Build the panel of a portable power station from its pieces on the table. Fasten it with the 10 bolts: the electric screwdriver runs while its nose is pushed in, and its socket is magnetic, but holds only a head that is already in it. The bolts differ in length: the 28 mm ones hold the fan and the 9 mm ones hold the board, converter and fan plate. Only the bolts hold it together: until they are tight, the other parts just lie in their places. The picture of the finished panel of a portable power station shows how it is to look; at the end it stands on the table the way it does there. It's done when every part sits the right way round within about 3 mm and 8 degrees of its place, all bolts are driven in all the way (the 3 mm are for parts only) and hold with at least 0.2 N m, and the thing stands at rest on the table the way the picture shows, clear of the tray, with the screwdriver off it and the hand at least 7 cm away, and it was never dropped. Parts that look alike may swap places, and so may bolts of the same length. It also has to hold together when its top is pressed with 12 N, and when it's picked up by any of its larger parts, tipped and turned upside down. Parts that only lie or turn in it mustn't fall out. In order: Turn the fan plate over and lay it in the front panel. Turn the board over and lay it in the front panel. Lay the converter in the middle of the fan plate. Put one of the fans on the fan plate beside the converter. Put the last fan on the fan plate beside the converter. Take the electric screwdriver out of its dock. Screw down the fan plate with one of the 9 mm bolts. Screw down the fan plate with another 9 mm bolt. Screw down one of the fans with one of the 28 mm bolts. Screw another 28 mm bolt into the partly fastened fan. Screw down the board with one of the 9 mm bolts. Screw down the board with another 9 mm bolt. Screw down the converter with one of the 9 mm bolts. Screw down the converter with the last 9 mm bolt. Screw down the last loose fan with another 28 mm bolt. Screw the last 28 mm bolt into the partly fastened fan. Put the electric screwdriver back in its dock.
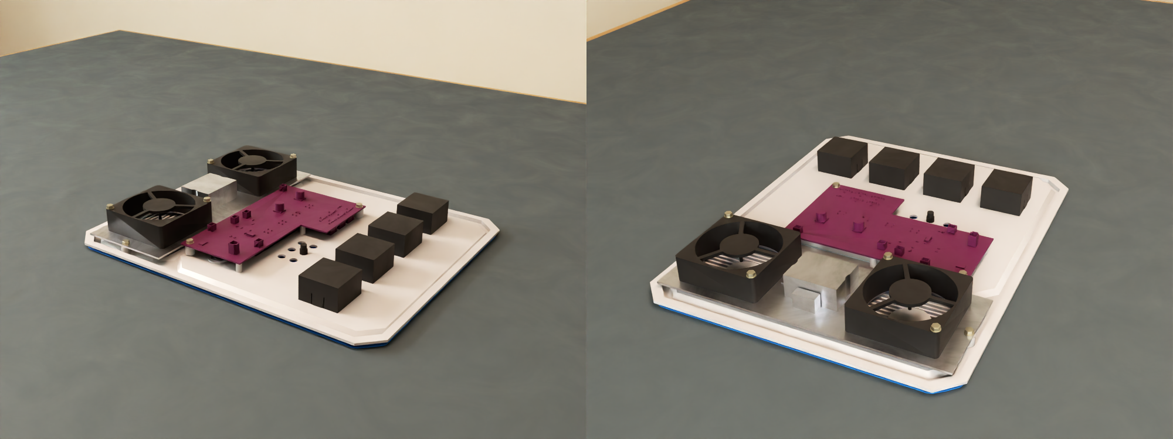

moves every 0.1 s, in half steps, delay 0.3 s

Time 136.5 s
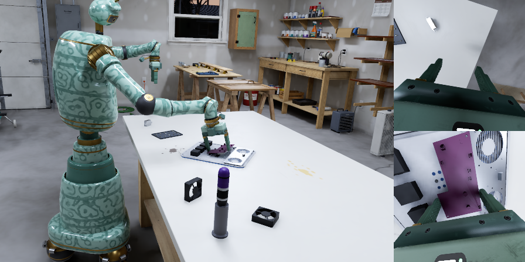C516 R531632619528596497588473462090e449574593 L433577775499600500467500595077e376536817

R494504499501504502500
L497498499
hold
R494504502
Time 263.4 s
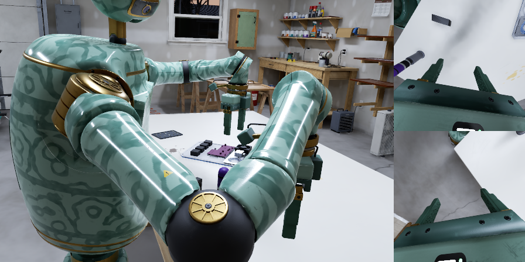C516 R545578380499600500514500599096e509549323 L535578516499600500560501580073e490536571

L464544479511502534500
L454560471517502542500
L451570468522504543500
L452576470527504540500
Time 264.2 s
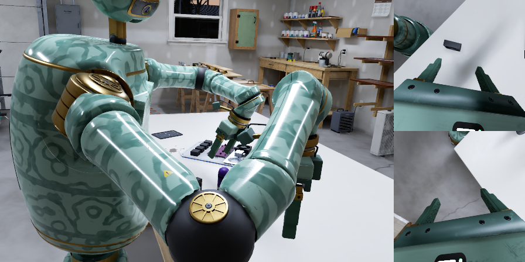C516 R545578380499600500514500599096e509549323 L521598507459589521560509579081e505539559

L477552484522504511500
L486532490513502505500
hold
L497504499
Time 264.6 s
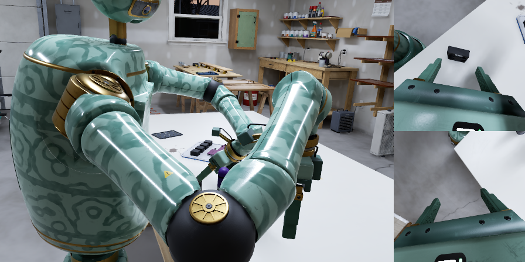C516 R545578380499600500514500599096e509550323 L514613503446574540562503579081e516548544

hold
hold
L500498500
hold
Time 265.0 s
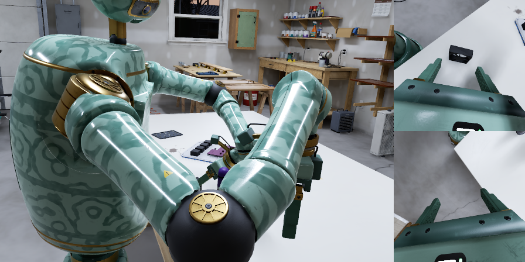C516 R545578380499600500514500599096e509550323 L512617502444570545562500578081e518550539

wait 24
L497504502
L492510506
L483518511500502500500
L478526517
L475532520
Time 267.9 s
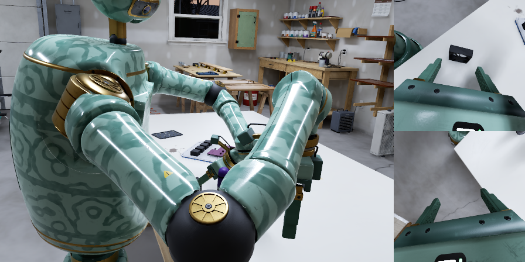C516 R545578380499600500514500599096e509550323 L512617502445570544562500578081e518551540

L475534520
L478528517
L485520513
L490514510
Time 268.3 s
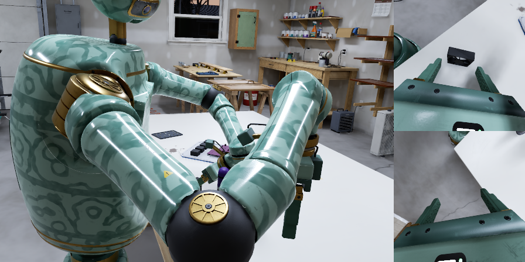C516 R545578380499600500514500599096e509550323 L508623505445570545563500578081e515555543

L490510507
L492508506
L493508505
L495506503
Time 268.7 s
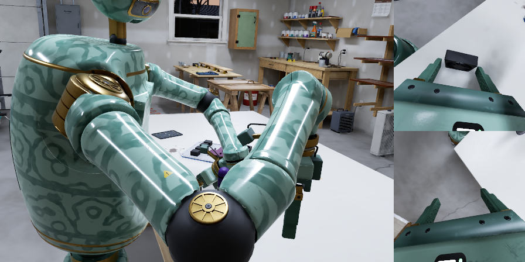C516 R545578380499600500514500599096e509550323 L504628508445570545563500578081e511558545

L497504502
hold
L498500501
hold
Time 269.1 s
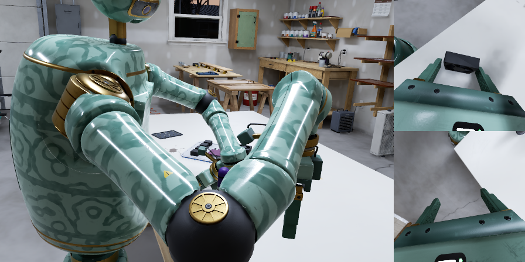C516 R545578380499600500514500599096e509550323 L503629509445570545563500578081e510560546

hold
Le544430472
hold
hold
hold
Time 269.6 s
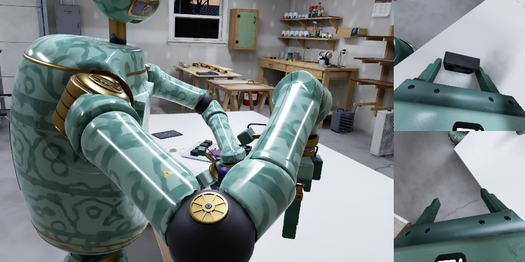C516 R545578380499600500514500599096e509550323 L503630509445570545563500578081e510560546

hold
L500498500500500500460
L500498500500500500460
L500500500500500500460
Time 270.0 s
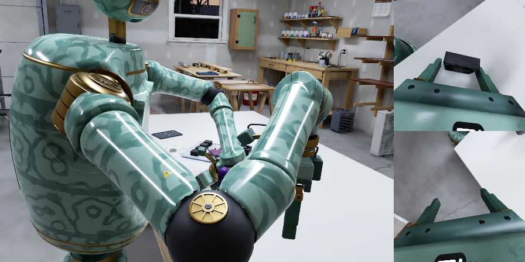C516 R545578380499600500514500599096e508550323 L503630509445570545563500578081e515551543

L500500500500500500490
L499500498500500500490
L499500498500502500490
hold
L498500501
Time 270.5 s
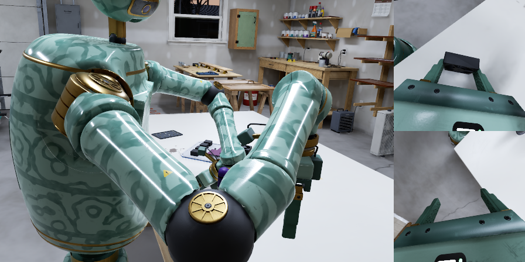C516 R545578380499600500514500599096e508549323 L503630510445570545563500578067e515551543

hold
hold
hold
hold
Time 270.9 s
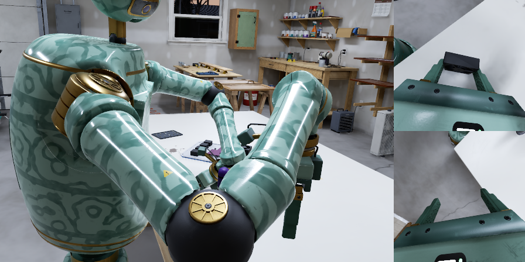C516 R545578380499600500514500599096e508549323 L503630509445570546564500577067e516551542

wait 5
L498498501
L498492501
L500486500
L500472500
L500460500498498501500
L504456509491496501500
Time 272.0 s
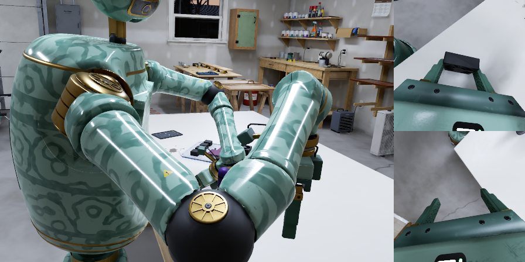C516 R545578380499600500514500599096e508549323 L503629510445570545564500577067e516550543

L508460519481494504500
L514470534466488507500
L517480546452484508500
L521486556444480507500
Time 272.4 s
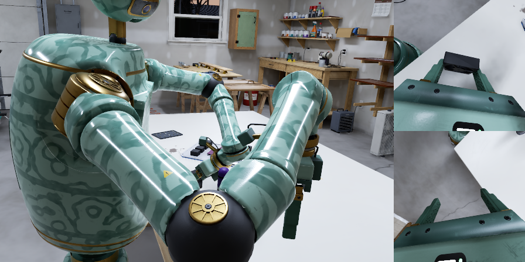C516 R545578380499600500514500599096e508549323 L504621511444572541562504578067e515545546

L523488559439478503500
L528490563439476496500
L532490565442474489500
L537490569445470484500
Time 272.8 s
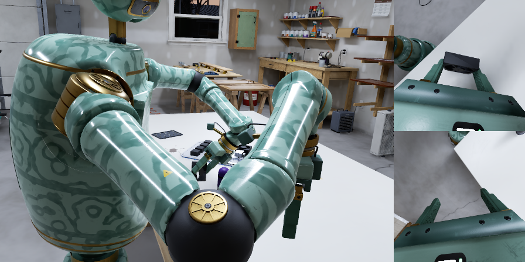C516 R545578380499600500514500599096e508550323 L508616521437578505551537578067e499543563

L541490571450468476500
L545492576457466469500
L546492578464464464500
L544494574474466462500
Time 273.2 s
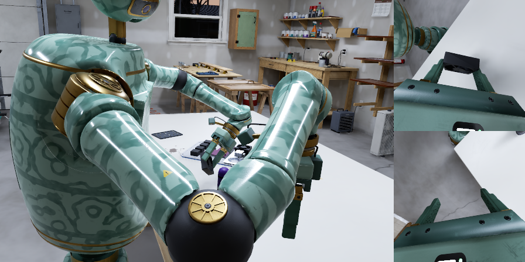C516 R545578380499600500514500599096e508550323 L516614536448575459540564565067e482543574

L541498567485470464500e462510509
L538502566492470464500e463520506
L543504577499468457500
L548506588508466451500e460504505
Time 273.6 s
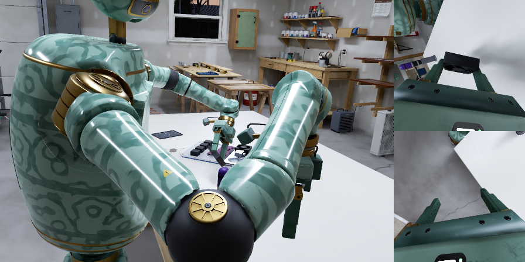C516 R545578380499600500514500599096e508549323 L524613550477571433542569559067e472543577

L550508594519466450500
L551512599528468452500
L547512601536470454500
L543518594541474457500
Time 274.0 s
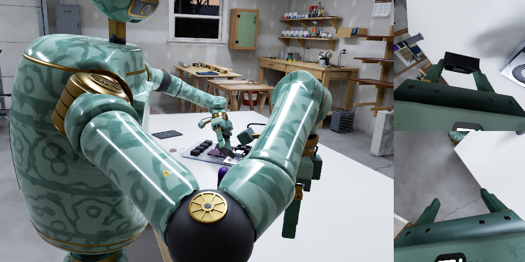C516 R545578380499600500514500599096e509550323 L534613567516571431547556568067e464546578

L534522578541480467500
L527530557533486477500
L518536529518492488500
L508538509507496493500e504532492
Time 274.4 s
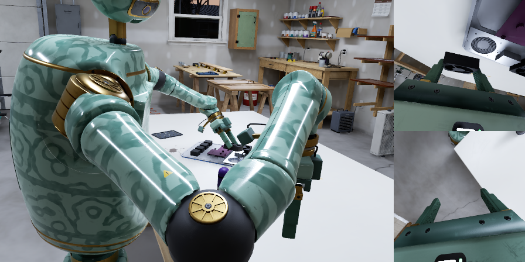C516 R545578380499600500514500599096e509550323 L545617591556572460543516589067e459544579

L504528499
L499518496
L499508496
hold
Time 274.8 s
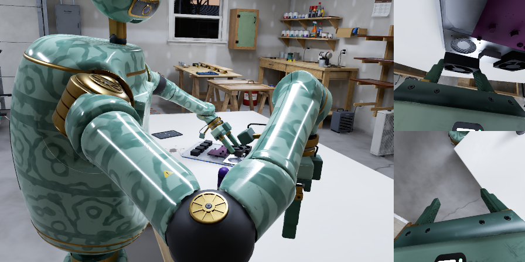C516 R545578380499600500514500599096e509550323 L548623598564571472539502592067e459549578

hold
hold
hold
hold
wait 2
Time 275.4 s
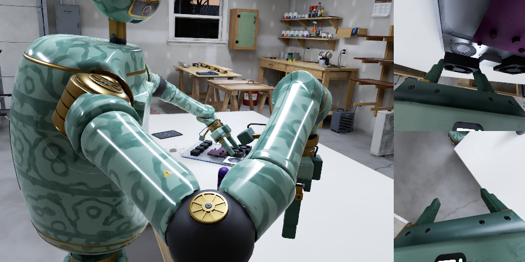C516 R545578380499600500514500599096e509550323 L548625597564571472539502592067e460551578

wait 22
L498502501
L498508501
L497516502502498499500
L497520502
L497518502
L498514501
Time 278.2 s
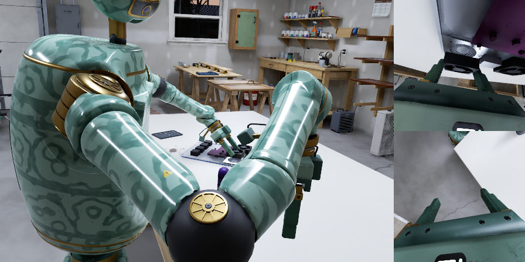C516 R545578380499600500514500599096e509550323 L548626597564571472539502592067e460552578

L498510501
L499510498
L500508500
L500504500
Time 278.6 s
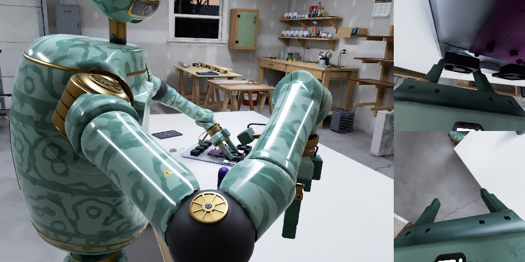C516 R545578380499600500514500599096e509550323 L547630598565571473538501592067e461554577

hold
hold
hold
hold
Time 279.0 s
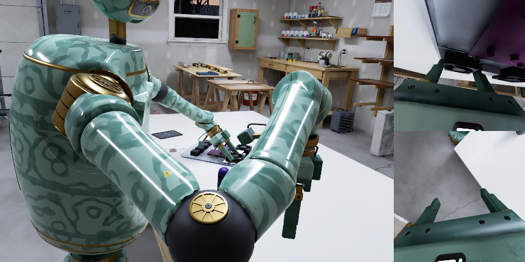C516 R545578380499600500514500599096e509550323 L548632598565571473538500592067e461556576

L500500500e486532490
hold
L497504499500500500500
L500502500
hold
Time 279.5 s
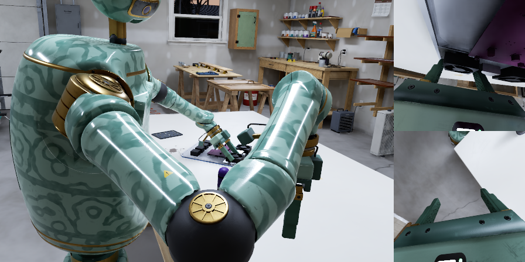C516 R545578380499600500514500599096e509550323 L548632598565571473538501592067e460558576

hold
hold
hold
L499502498500500500514e498508497
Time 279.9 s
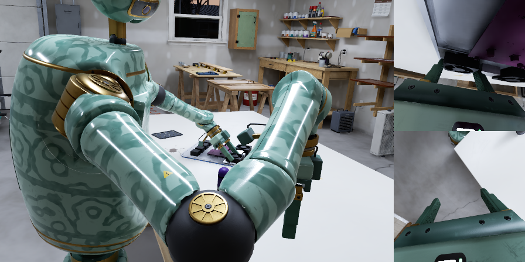C516 R545578380499600500514500599096e509550323 L547632598565571473538500592067e460560575

L499502498500500500504
hold
hold
hold
L494494502e493500500
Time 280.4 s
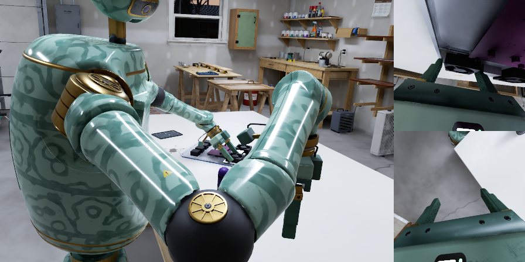C516 R545578380499600500514500599096e508549323 L547632598565571473538500592071e459561575

L489486502
L486478505e480488506
L484468509
L486460507e477478509
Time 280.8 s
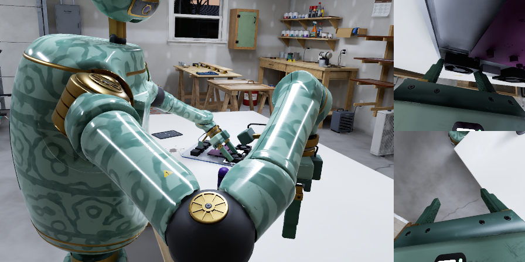C516 R545578380499600500514500599096e509549323 L547632598565571473538500592071e459561575

L492454506
L494460502e484478509
L498468501
L500484500
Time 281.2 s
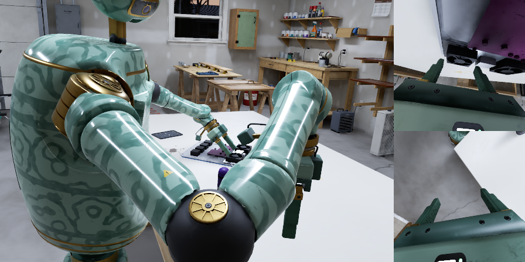C516 R545578380499600500514500599096e509549323 L544626599565571473538500592071e454557577

hold
hold
L498498501
hold
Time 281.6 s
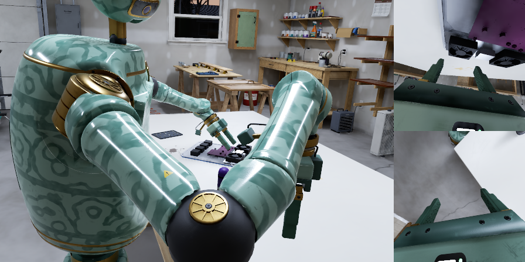C516 R545578380499600500514500599096e509550323 L544619600565571473538500592071e452553578

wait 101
R500498500 L499500498
R500490500 L501498494498502501500
R497480499 L502494489498506501500
R495462503500494500500e504460495 L505488479496510501500
R491450508500484500466 L509482470494514502500
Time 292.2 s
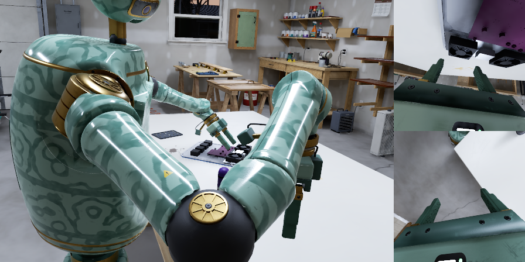C516 R545578380499600500514500599096e509549323 L543619600565571473538500592071e452552578

R482444517503468501500e511442498 L511478463491518501500
R473444528504452502500e512438499 L513474455489524502500
R467444537504440502500e512440507 L515468448489528502500
R462448540504432502500e513444513 L513466445491528504500
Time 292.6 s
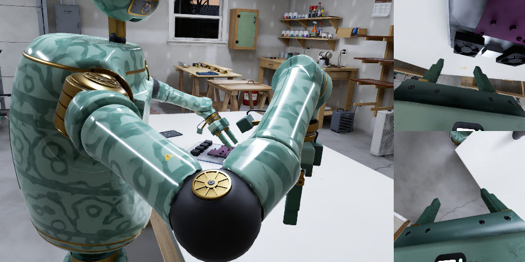C516 R545570381499600500509500600096e510542323 L545617596562571466544503590071e453553578

R461454542504428499500e515450514 L509470443491530504500
R465460541504428499500e514452517 L509472443491532504500
R469462543504428502500e515452521 L511468442493532505500
R469466543504430502500e514454524 L508468444498532504500
